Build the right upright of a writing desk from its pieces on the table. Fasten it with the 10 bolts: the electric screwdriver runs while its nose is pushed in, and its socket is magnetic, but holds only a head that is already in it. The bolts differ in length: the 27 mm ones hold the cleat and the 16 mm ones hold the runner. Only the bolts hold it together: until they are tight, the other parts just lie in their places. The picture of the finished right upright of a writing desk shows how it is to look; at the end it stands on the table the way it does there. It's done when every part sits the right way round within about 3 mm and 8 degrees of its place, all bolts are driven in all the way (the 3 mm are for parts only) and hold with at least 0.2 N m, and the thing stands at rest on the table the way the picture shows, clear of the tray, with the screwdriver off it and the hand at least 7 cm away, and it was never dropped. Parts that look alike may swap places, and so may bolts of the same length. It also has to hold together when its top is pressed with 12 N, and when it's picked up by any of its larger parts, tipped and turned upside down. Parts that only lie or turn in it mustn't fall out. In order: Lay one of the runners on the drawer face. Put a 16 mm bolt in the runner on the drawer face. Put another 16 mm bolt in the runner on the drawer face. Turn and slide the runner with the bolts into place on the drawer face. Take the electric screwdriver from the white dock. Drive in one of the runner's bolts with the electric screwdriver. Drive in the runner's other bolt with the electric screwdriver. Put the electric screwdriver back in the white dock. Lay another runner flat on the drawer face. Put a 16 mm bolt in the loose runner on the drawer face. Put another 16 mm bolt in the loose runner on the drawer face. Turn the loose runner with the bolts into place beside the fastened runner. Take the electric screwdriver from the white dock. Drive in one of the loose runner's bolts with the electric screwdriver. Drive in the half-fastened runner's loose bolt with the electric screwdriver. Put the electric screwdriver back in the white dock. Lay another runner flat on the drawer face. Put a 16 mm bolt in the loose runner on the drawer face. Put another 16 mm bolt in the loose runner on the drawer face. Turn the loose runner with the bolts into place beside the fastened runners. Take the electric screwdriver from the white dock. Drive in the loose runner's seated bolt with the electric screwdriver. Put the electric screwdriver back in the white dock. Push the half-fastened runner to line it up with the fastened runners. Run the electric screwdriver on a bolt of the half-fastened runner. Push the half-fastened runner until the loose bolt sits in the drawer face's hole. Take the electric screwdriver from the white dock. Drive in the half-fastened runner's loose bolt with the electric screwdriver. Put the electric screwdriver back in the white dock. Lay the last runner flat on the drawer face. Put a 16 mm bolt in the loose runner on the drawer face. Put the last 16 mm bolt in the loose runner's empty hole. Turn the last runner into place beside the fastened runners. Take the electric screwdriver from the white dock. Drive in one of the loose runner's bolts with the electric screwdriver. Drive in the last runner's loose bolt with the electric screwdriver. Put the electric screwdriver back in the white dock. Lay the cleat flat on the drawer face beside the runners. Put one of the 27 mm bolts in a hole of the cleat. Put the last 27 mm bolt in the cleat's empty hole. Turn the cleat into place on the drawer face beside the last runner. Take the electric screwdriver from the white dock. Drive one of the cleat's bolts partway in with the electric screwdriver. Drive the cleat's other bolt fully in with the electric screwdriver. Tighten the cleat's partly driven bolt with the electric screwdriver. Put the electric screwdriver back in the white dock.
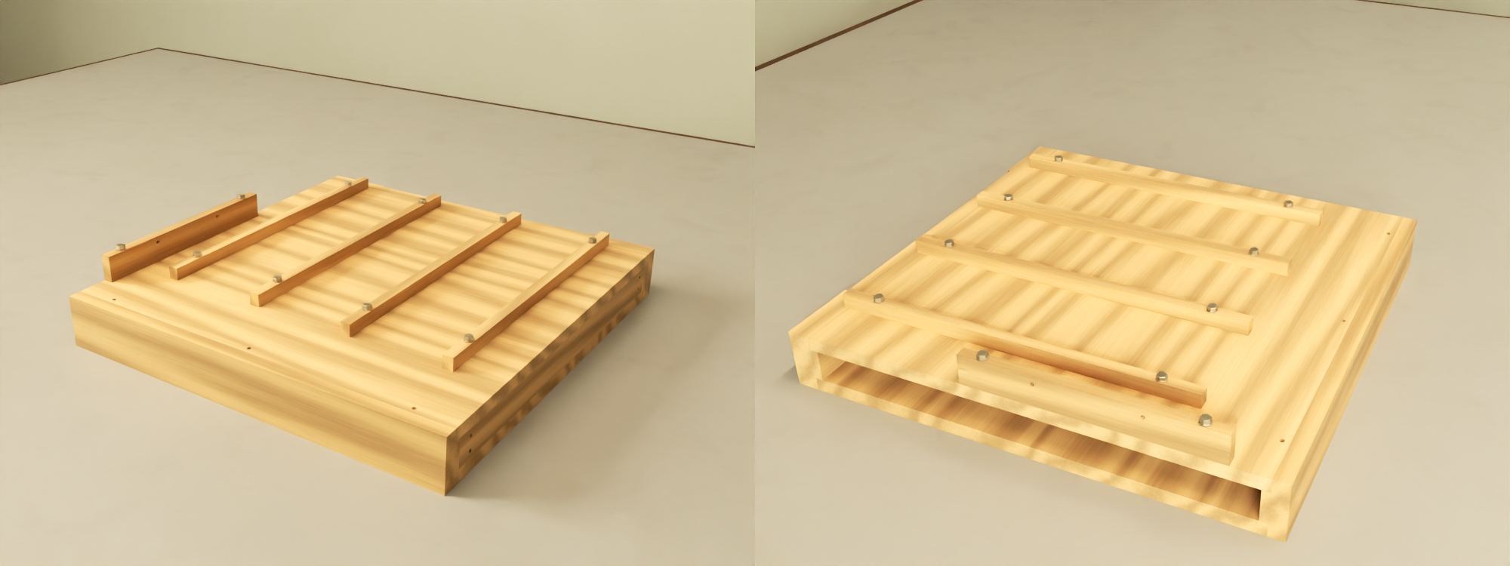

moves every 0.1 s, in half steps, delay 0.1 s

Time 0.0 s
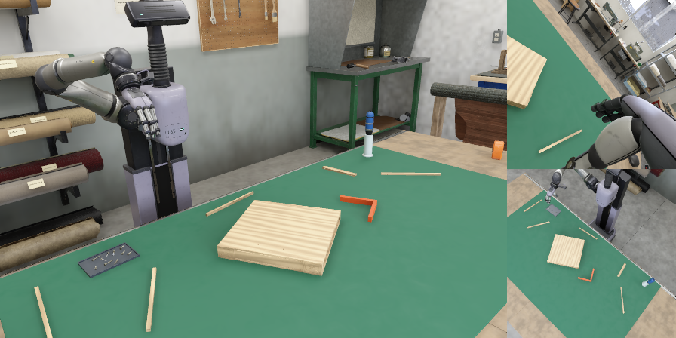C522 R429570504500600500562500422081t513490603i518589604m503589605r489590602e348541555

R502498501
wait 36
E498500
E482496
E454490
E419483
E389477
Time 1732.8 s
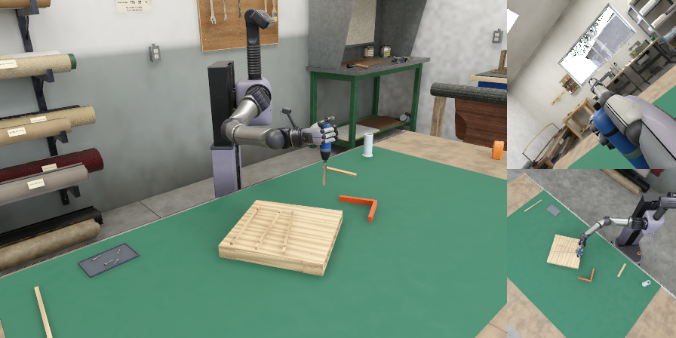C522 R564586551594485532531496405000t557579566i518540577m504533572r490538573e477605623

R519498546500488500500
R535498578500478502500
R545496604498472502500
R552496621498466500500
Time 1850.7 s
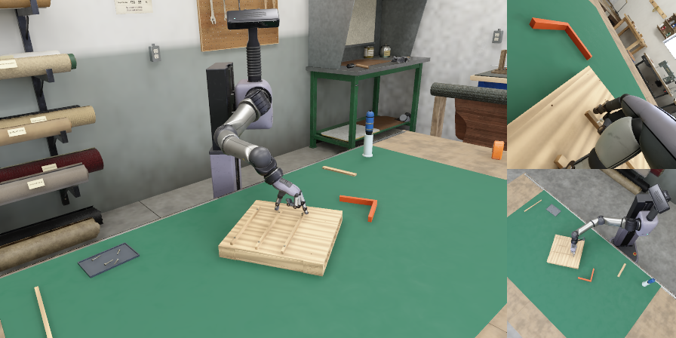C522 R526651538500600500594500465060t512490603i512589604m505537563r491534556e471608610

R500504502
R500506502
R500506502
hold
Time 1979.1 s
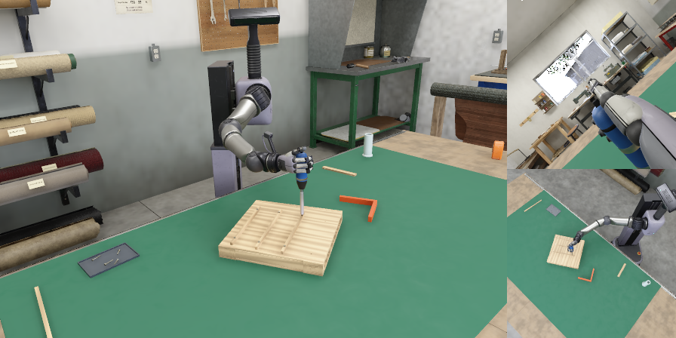C522 R544604534599488507506495400000t557579567i519551580m504545578r490548577e475606624

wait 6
R500504502
hold
R500506502
hold
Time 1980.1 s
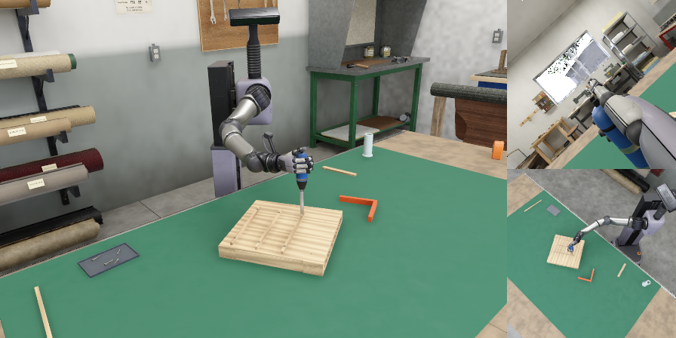C522 R544604534599488507506495400000t557579567i519551580m504545578r490548577e475606624

hold
hold
hold
Rm500499497
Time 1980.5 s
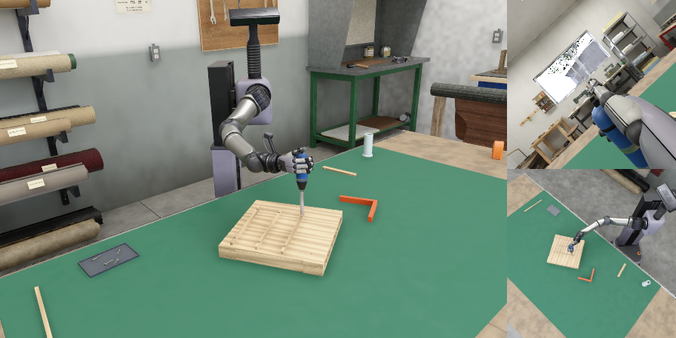C522 R544605534599488507507495400000t557579567i519551580m504545578r490548577e475606624

hold
hold
hold
hold
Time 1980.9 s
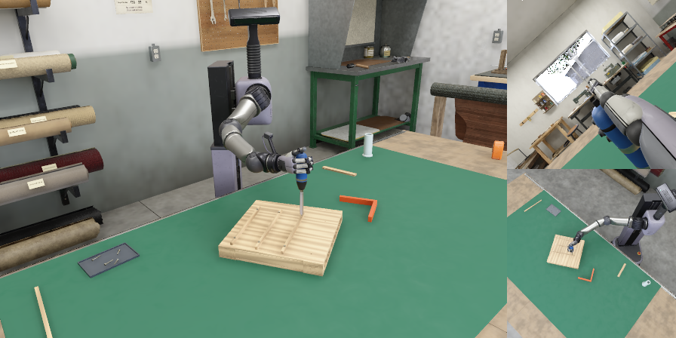C522 R544605534599488507506495400000t557579567i519551580m504545578r490548577e475606624

hold
hold
hold
hold
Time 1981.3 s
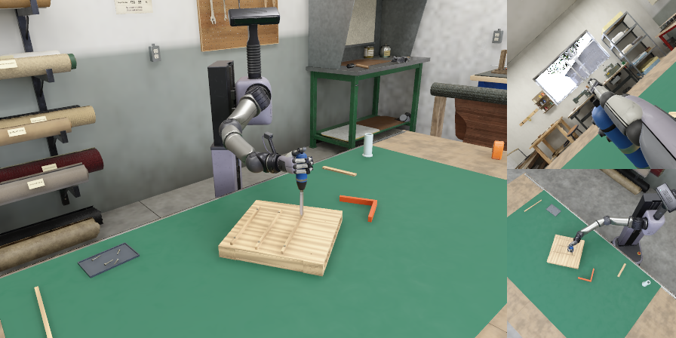C522 R544605534599488507506495400000t557579567i519551580m504545578r490548577e475606624

hold
hold
hold
hold
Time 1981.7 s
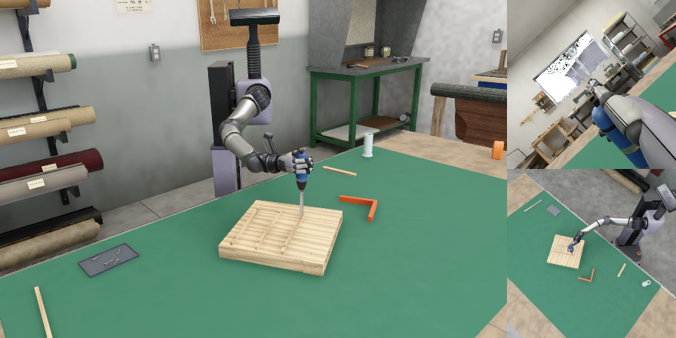C522 R544605534599488507506495400000t557579567i519551580m504545578r490548577e475606624

hold
hold
hold
hold
hold
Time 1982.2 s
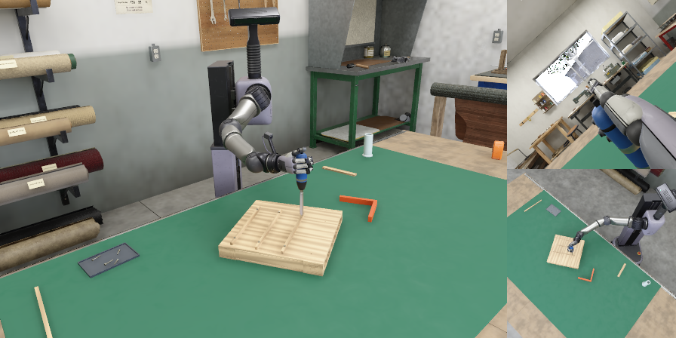C522 R544605534599488507506495400000t557579567i519551580m504545578r490548577e475606624

R500504500
R500506500
hold
hold
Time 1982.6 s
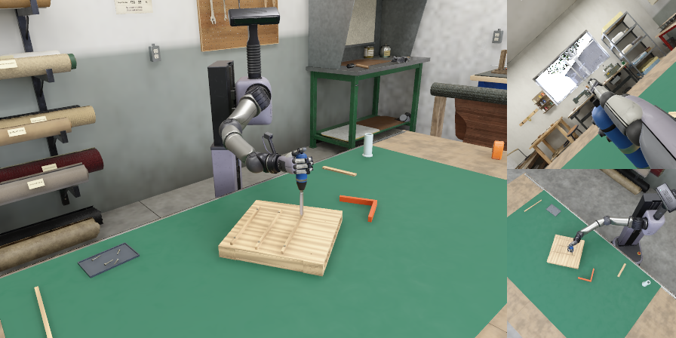C522 R544605534599488507506495400000t557579567i519551580m504545578r490548577e475606624

hold
hold
hold
hold
